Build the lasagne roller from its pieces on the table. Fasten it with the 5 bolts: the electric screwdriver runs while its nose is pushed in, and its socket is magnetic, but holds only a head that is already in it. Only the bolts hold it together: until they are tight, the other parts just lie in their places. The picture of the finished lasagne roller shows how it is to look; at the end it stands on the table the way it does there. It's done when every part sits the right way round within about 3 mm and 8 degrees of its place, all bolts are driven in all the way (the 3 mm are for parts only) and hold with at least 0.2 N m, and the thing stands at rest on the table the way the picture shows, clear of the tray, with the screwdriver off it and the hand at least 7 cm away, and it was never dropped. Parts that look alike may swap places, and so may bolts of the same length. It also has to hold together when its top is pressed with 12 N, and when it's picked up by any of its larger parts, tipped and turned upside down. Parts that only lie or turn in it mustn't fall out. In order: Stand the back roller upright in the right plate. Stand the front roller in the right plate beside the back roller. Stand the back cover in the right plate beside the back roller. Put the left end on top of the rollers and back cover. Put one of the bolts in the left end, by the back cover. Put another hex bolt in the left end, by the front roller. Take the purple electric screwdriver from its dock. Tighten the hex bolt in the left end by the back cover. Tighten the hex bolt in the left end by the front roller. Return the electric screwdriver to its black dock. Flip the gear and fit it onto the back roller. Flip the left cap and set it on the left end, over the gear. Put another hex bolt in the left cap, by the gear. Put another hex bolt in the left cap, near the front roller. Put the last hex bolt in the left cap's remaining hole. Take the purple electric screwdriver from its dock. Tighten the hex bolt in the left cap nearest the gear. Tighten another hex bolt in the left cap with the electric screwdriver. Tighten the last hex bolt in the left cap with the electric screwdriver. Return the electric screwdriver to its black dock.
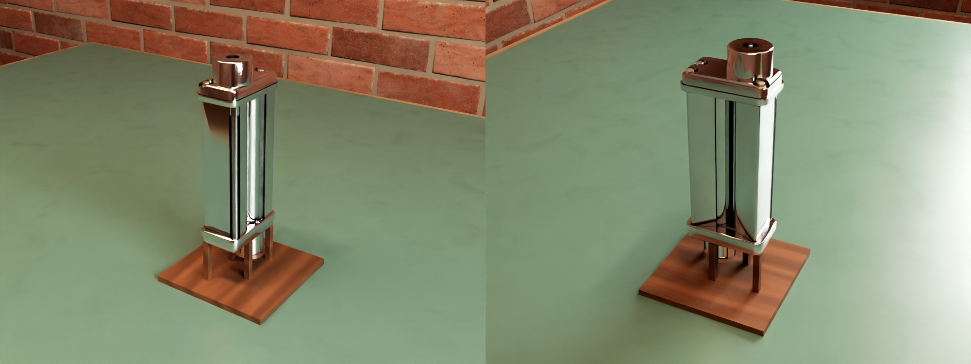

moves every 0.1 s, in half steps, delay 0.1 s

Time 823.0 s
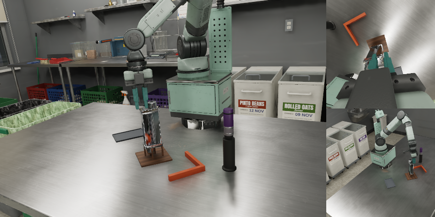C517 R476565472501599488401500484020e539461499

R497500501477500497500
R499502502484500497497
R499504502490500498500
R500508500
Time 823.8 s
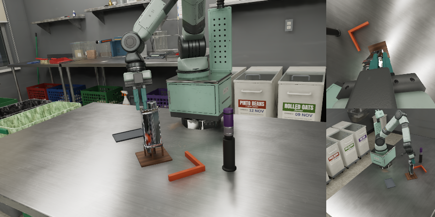C517 R475567472504596473401500484015e531455504

R500500500500500500497
hold
hold
R500500500500500500497
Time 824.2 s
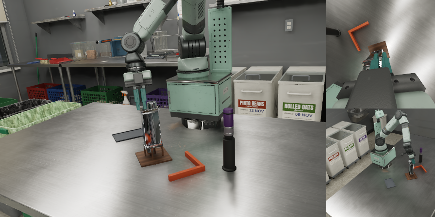C517 R475567472504596473401500484012e531455504

hold
R500500500500500500497
hold
hold
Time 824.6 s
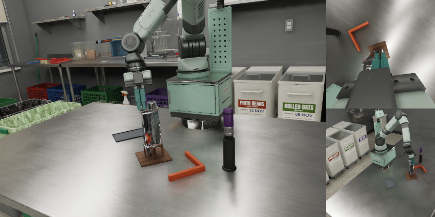C517 R475567472504596473401500484006e531455504

hold
R500500500508500501500
R500502500516500503508
R501502498523500503500
R501504498523500503500
R501502498520500504500
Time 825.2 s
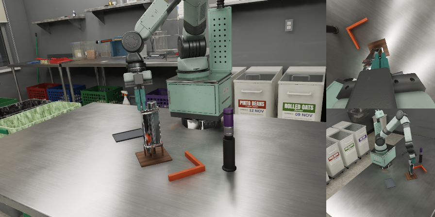C517 R475567472503598483401500484006e534458501

R500502500518500504508
R500502500516500503500
R500502500514500502500
R501502498512500503500
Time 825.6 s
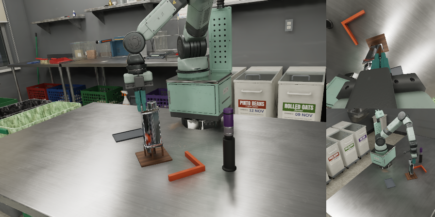C517 R475567472501600496401500484007e539464497

R501502498510500502500
R500500500504500500500
R500500500495500498500
R500500500490500498500
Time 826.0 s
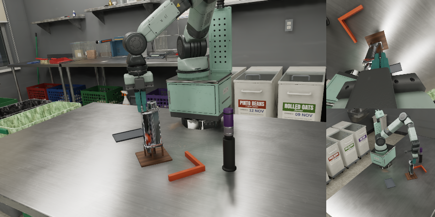C517 R476568472499600503401500484007e541467494

R500500500492500499514
R500500500496500500507
hold
hold
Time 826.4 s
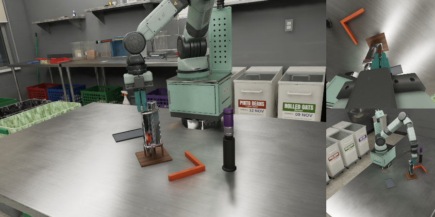C517 R476568472500600498401500484015e540464496

R500498500500500500497
hold
hold
R500500500500500500497
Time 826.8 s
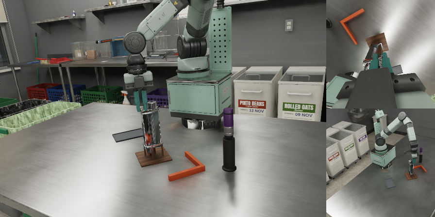C517 R476567472500600497401500484017e540464496

hold
hold
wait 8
R498494499
R498488499500500500513
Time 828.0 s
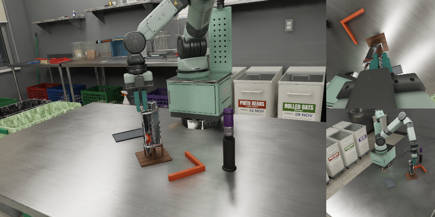C517 R476567472500600497401500484014e540464496

R500486500504500500500
R500490500
R500494500504500502500
hold
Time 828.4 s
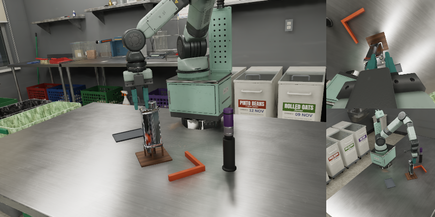C517 R475565472500600499401500484027e540464497

hold
hold
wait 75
R500502500500500500497
R500506500500500500508
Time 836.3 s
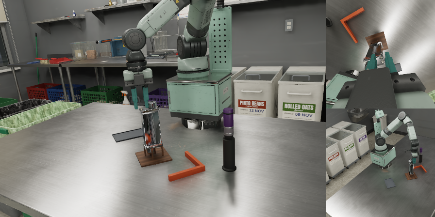C517 R475565472500600500401500484027e541464497

R500512500500500500497
R500514500
R499512502500500500497
R499508502
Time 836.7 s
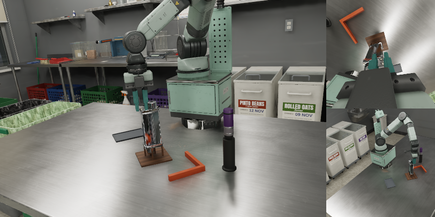C517 R475567472500600500401500484018e541465496

R500502500500500500497
hold
R500500500500500500497
R500500500
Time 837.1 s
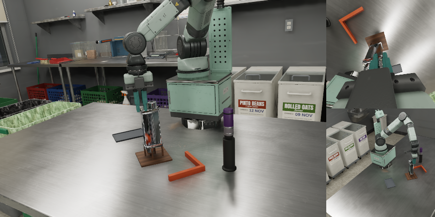C517 R475568472500600500401500484012e540465495

R500500500500500500497
hold
R500500500500500500497
hold
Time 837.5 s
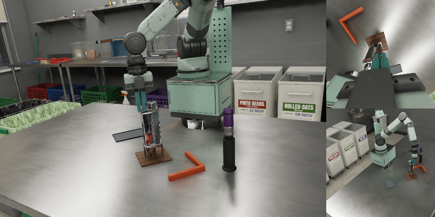C517 R475568472500600500401500484007e540465495

R500500500498500499500
R500498500490500498508
R500496500482500496500
R500498500477500497500
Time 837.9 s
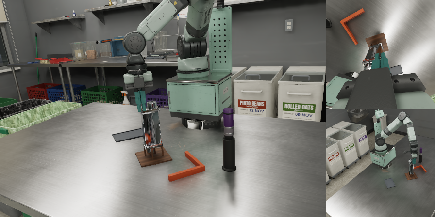C517 R475567472501600495401500484006e540464496

R499498502477500497500
R500500500480500496500
R500500500484500497508
R500500500486500498500
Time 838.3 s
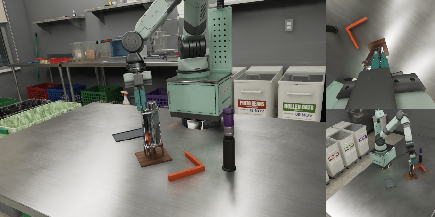C517 R475567472503598480401500484007e534458502

R502502501486500498500
R502502501486500496500
R502502501490500498500
R502502501498500499500
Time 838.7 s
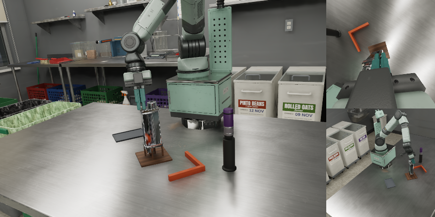C517 R475567472505595470401500484007e530455505

R502502501506498501500
R502502501510498502500
R500502500508500501515
R500502500504500500507
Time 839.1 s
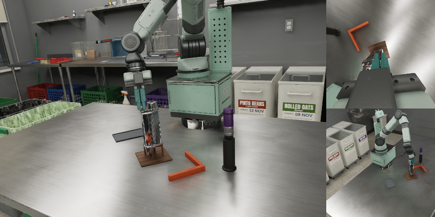C517 R475567472504596474401499483007e530455505

R500500500503500499500
R500500500502500501497
hold
hold
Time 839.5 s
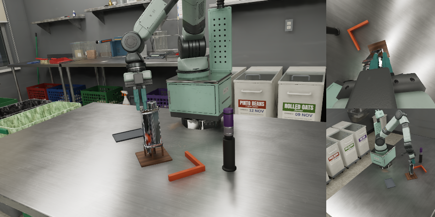C517 R475567472504597476401500483016e531456504

R500500500500500500497
hold
hold
R500500500498500499497
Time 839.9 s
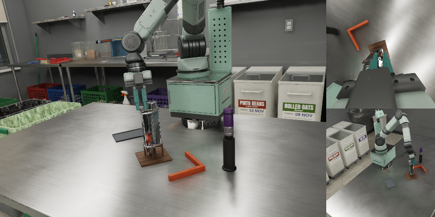C517 R475567472504597476401500483016e531456504

hold
hold
hold
hold
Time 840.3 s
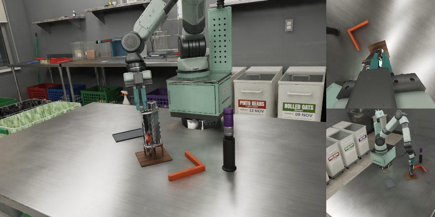C517 R475567472504597475401500483013e531455504

hold
hold
R500496500502500501504
R500490500
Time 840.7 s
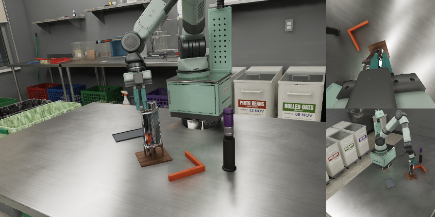C517 R475567472504597475401500483013e531455504

R500488500508500501506
R501492498519500502500
R503498497524500504505
R501498498526500505500
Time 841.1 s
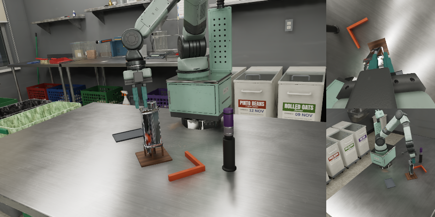C517 R475565472503599484401500483024e534456503

R500498500524500504503
R500500500519500502500
R500500500513500501500
hold
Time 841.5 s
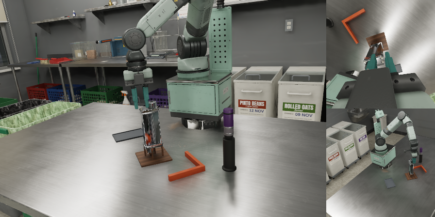C517 R476565472500600499401500483027e540462498

hold
hold
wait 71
R500502500497500501497
R500502500492500499496
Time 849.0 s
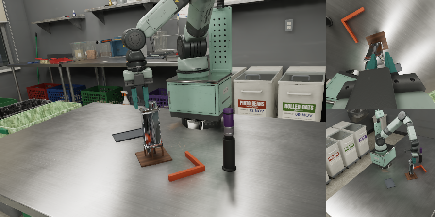C517 R476565472500600500401500483027e540463497

R500502500484500497508
R501502503476500496497
R502500501471500496500
R499500502474500495500
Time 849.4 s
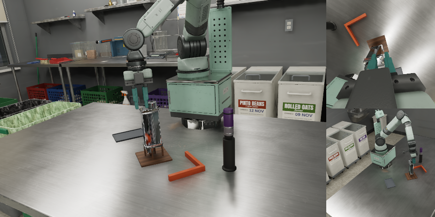C517 R476565472502599487401500483025e537459500

R499500502477500497500
R500504500486500498500
R500506500492500499500
R500508500496500498497
